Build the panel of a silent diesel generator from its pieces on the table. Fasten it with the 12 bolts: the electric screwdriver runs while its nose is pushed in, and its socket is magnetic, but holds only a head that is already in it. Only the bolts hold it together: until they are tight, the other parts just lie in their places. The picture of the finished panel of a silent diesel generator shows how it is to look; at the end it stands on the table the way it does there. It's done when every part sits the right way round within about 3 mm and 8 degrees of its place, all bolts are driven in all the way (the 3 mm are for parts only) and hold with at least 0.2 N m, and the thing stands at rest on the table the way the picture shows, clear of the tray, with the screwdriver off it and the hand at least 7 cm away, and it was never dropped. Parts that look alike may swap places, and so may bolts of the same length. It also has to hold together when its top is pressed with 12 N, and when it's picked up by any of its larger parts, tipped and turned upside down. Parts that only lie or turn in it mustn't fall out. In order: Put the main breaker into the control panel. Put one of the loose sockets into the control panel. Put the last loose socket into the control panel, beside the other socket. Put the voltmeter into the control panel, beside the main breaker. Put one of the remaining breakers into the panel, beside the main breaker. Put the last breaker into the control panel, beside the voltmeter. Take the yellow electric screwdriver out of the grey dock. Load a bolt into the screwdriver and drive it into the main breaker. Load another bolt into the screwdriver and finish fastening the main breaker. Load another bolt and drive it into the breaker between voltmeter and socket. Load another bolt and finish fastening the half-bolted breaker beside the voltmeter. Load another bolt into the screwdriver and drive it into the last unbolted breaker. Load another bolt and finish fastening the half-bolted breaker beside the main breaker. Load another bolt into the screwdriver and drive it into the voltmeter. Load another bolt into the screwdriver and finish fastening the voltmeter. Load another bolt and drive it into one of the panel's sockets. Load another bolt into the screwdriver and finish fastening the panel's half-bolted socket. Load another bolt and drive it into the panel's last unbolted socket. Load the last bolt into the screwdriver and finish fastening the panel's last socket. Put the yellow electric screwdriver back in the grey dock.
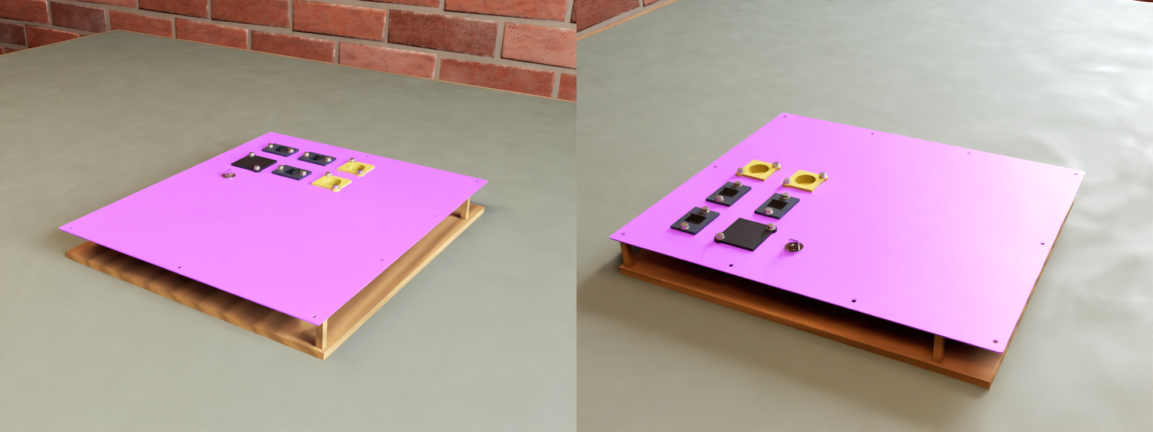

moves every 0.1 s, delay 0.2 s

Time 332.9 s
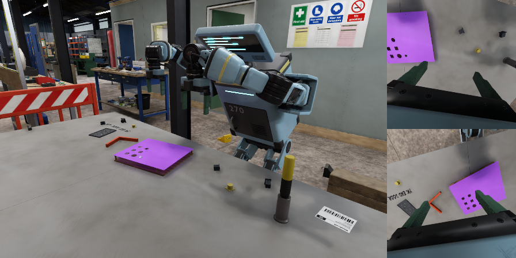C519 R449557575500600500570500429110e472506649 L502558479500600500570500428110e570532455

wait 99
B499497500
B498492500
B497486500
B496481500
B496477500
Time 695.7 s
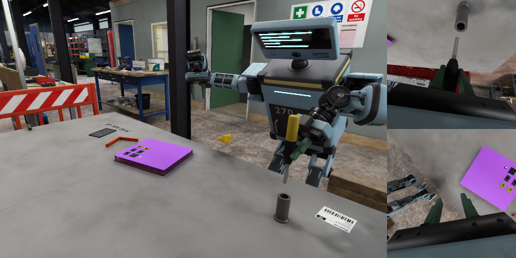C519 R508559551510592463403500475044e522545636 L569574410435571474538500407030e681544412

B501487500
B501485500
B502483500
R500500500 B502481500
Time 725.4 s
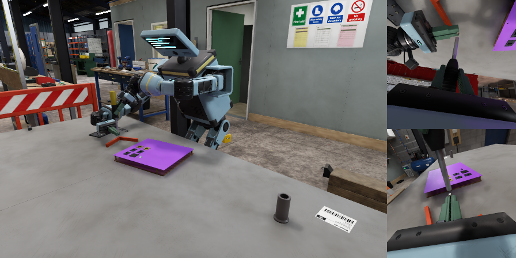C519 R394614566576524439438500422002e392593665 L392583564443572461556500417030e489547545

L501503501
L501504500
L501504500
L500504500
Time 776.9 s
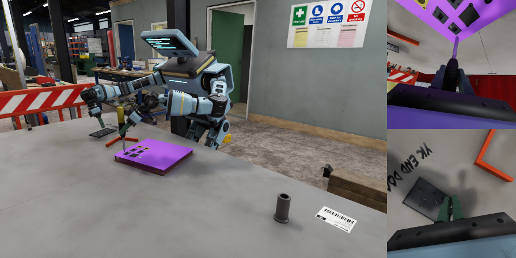C519 R358616605527596497540486409007e373569678 L415593516429571499502500400030e529564531

R491512508500491510500
R495511504500495506500
R498509502
R500506501
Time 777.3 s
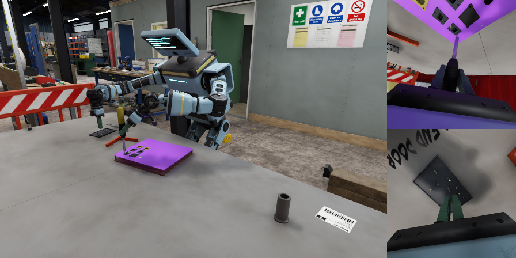C519 R351620611503600500559499420007e372568685 L415594516429571499502500400030e529563531

R500503500 L500499500
hold
hold
hold
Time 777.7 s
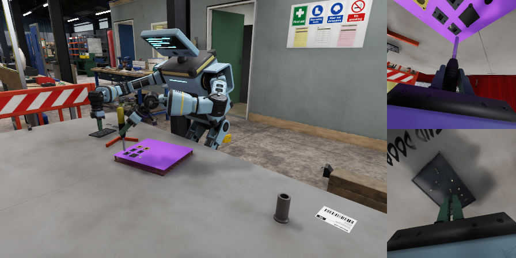C519 R351623611500600501561500421007e372569685 L414594516429571499502500400030e529563531

hold
hold
hold
hold
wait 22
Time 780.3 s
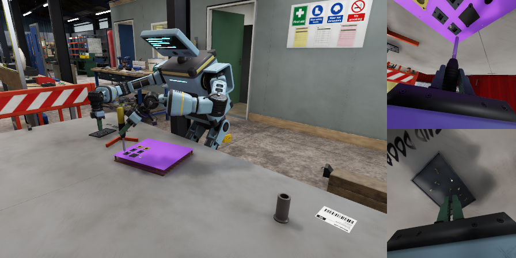C519 R351623611500600500561500420007e372569685 L414594516429571499502500400030e529563531

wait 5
L500500500
L500501500
L500502500
L500503500
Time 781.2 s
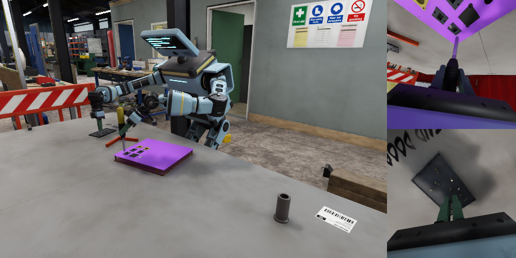C519 R351623611500600500561500420007e372569685 L414594516429571499502500400030e529563531

L500503500
L500503500
L500503500
L500504500
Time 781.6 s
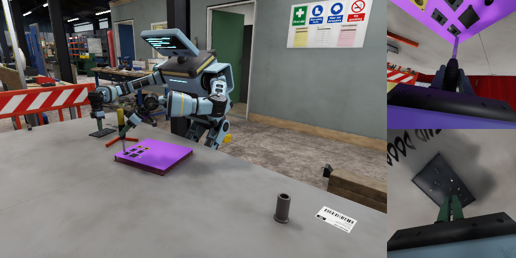C519 R351623611500600500561500420007e372569685 L414595516429571499502500400030e529564531

L500499500
hold
L500499500
hold
hold
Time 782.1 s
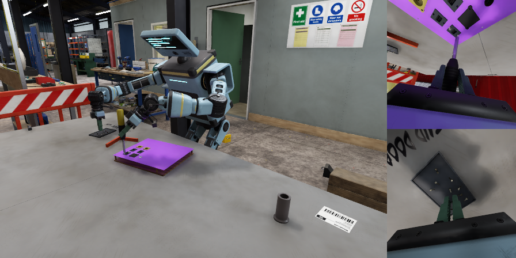C519 R351623611500600500561500420007e372569685 L414596516429571499502500400030e529564531

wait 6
L500500501
hold
L500501501
L500501500
L500501499
hold
L501501500
hold
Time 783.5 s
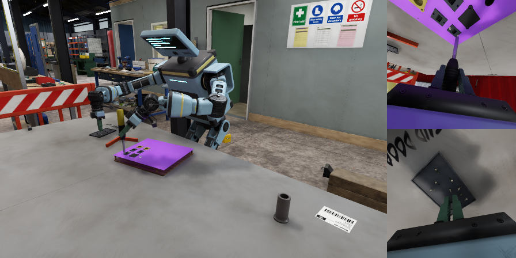C519 R351623611500600500561500420007e372569685 L414596516429571499502500400030e529564531

L501500501
hold
L499499501
hold
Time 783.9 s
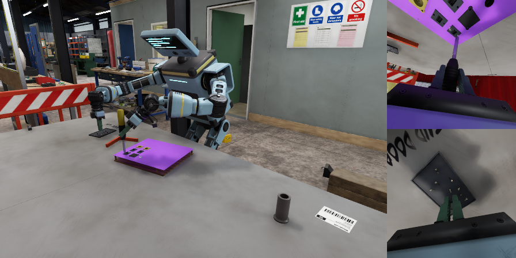C519 R351623611500600500561500420007e372569685 L414596516429571499502500400030e529564531

L499498500
L499499499
L500500499
hold
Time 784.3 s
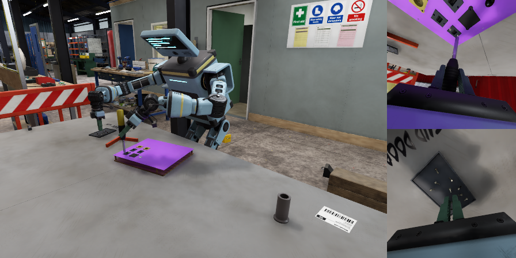C519 R351623611500600500561500420007e372569685 L414596516430571499502500400030e528564531

hold
hold
hold
hold
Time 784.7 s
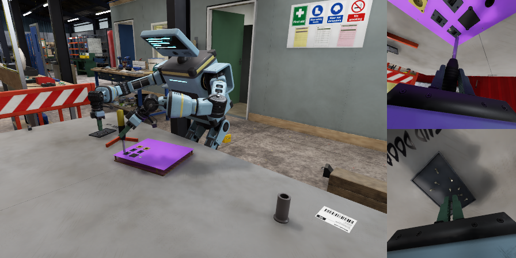C519 R351623611500600500561500420007e372569685 L414597516430571499502500400030e528564531

Le493535511
hold
hold
hold
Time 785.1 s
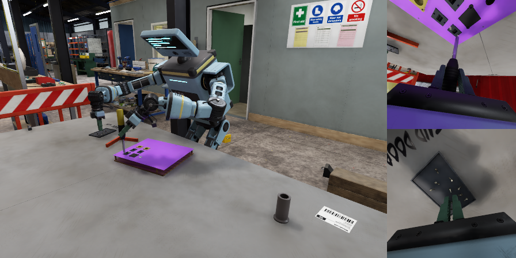C519 R351623611500600500561500420007e372569685 L414596516429571499501500400030e527569533

hold
hold
L500501500
hold
L500500500
hold
hold
hold
L500499500
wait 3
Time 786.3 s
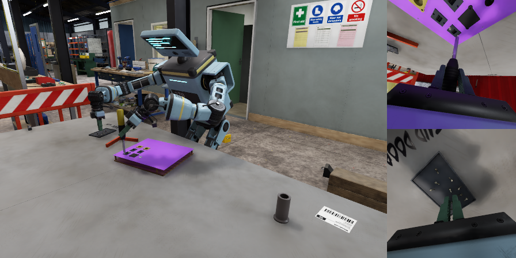C519 R351623611500600500561500420007e372569685 L414596516429571499502500400030e527573534

Le495513506
hold
hold
hold
hold
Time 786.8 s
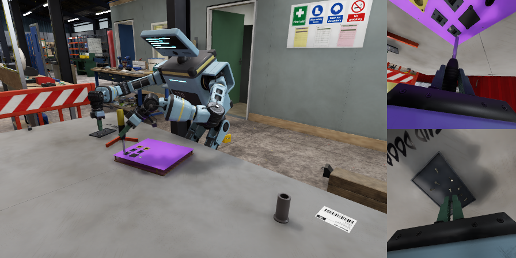C519 R351623611500600500561500420007e372569685 L414596516429571499501500400030e525576535

L500500499
hold
hold
L501501500
L502501501
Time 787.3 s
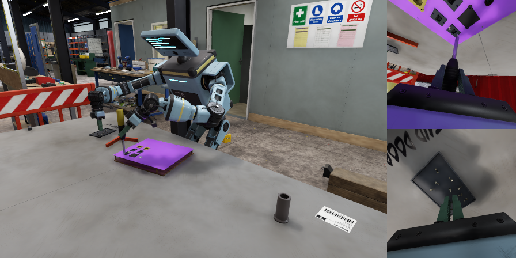C519 R351623611500600500561500420007e372569685 L414596516429571499502500400030e525576535

hold
L500501502
hold
L498500501
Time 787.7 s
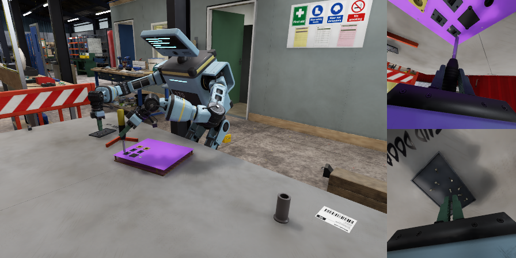C519 R351623611500600500561500420007e372569685 L414596516429570499502500400030e526577535

L498498499
L499498499
L500499498
L501499498
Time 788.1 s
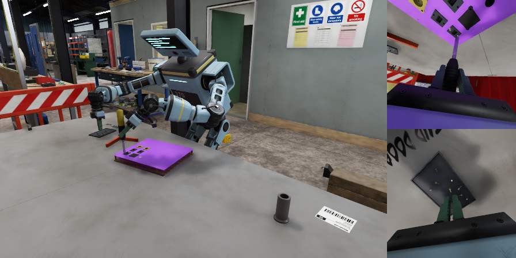C519 R351623611500600500561500420007e372569685 L414597516430571499502500400030e525577536

L502500499
L501500500
L500500501
L499500501
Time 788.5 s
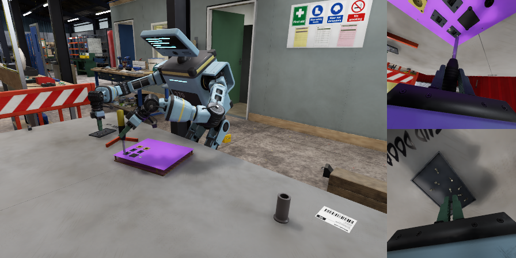C519 R351623611500600500561500420007e372569685 L414597516429571499502501400030e526577536

hold
hold
hold
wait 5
L500500500
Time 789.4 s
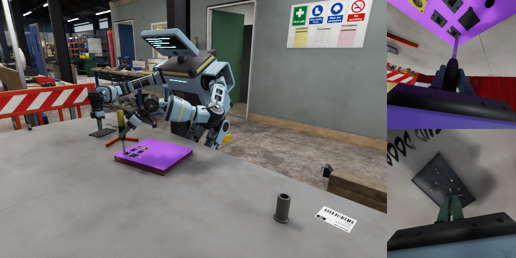C519 R351623611500600500561500420007e372569685 L414597516430571499502500400030e525577536

R501502500 L500501500
R501504501 L500503500
R502506501500501500500 L500504500
R501507501 L500505500
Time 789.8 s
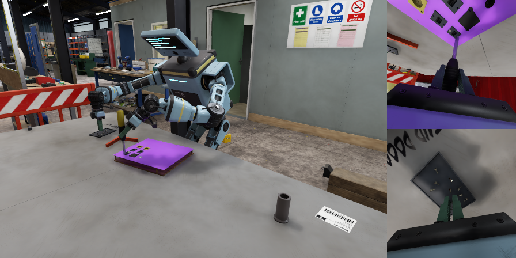C519 R351624611500600500561500420007e372569685 L414597516430571499502500400030e525577536

R501508501500501500500
R501508501 L500505499
R501507501
R500506500 L500505500
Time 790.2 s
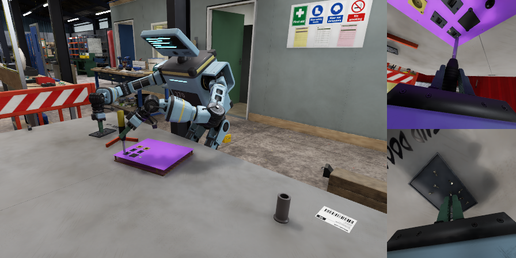C519 R352627612500600500559500420007e372571686 L414597516429571499502500400030e526577536

R500504499
R500503499
hold
R500501500
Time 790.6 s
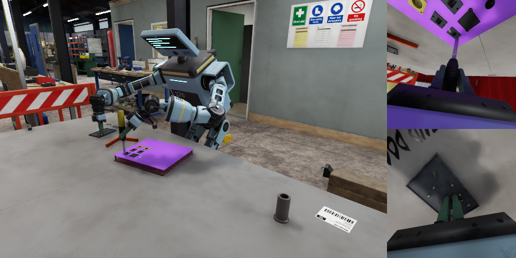C519 R352629612500600500559500420007e372572686 L414598516429571499502500400030e526577536

hold
R500501500500501500493
hold
L499505499
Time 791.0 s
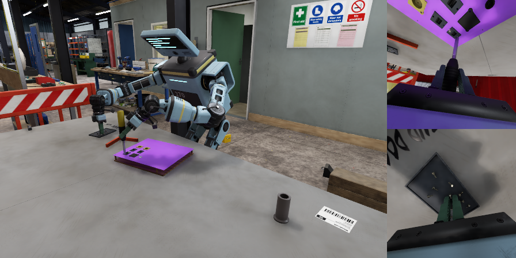C519 R352629612500600500559500419006e372572686 L414598516429571499502500400030e526577536

hold
hold
hold
hold
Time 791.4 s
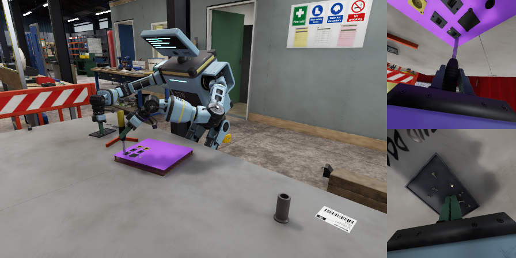C519 R352629612500600500559500419002e372572686 L414598516429571499501501400030e526577536

hold
hold
L500506500
hold
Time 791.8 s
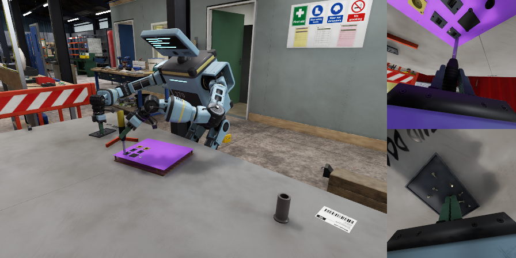C519 R352629612500600500559500419002e372572686 L414598516429571499501501400030e526577536

hold
hold
hold
hold
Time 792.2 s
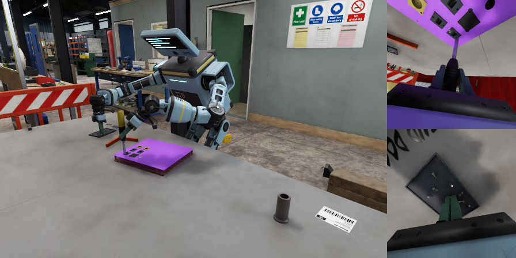C519 R352629612500600500559500419002e372572686 L414598516429570499502500400030e526578536

L499506500
hold
hold
L499506500
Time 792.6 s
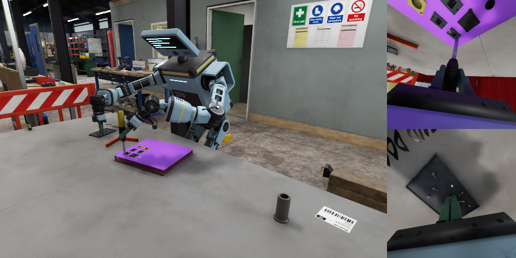C519 R352629612500600500559500419002e372572686 L414598516429571499502500400030e526578536

hold
hold
L499506500
hold
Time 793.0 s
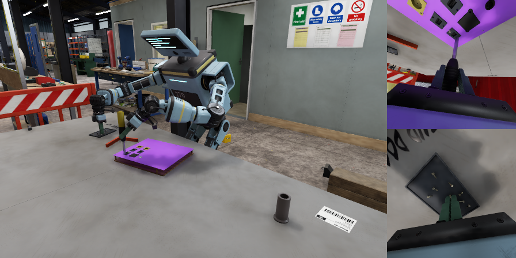C519 R352629612500600500559500419002e372572686 L414598516429571499502500400030e526578536

hold
hold
hold
hold
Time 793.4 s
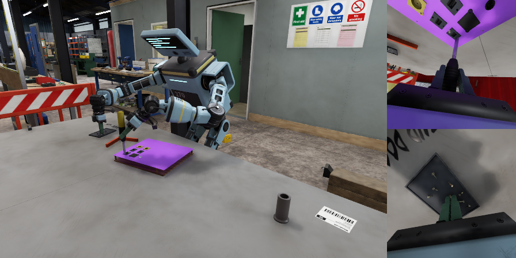C519 R352629612500600500559500419002e372572686 L414598516429571499502500400030e526578536

hold
hold
hold
L499504500
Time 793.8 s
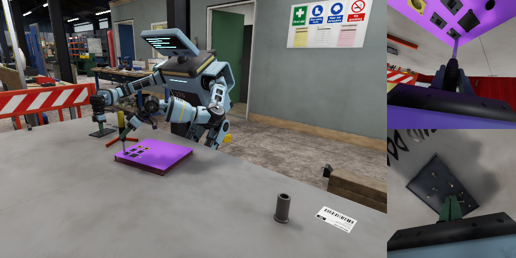C519 R352629612500600500559500419002e372572686 L414598516429571499502500400030e526578536

L499501500
L499498500
hold
hold
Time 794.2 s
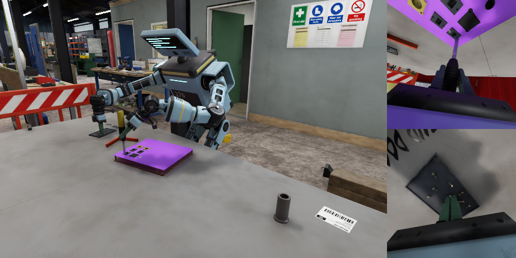C519 R352629612500600500559500419002e372572686 L414598516429571499502500400030e526577536

hold
hold
hold
L500501500
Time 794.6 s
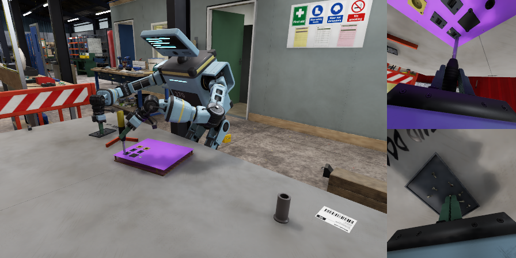C519 R352629612500600500559500419002e372572686 L414598516430571499502500400030e525577536

L500503500
L500505500
L500507500
hold
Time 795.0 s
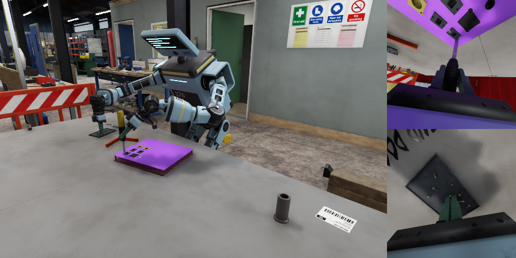C519 R352629612500600500559500419002e372572686 L414598516429571499502500400030e526577536

L500506500
hold
hold
hold
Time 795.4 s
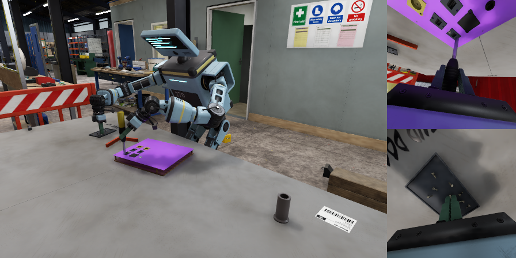C519 R352629612500600500559500419002e372572686 L414599516429570499502500400030e526578536

hold
hold
hold
hold
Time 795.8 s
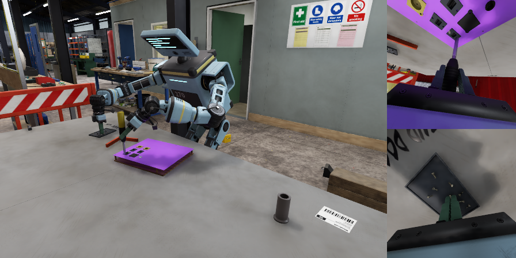C519 R352629612500600500559500419002e372572686 L414599516429570498502500400030e526578536

hold
L499503500
L499499500
L498498500
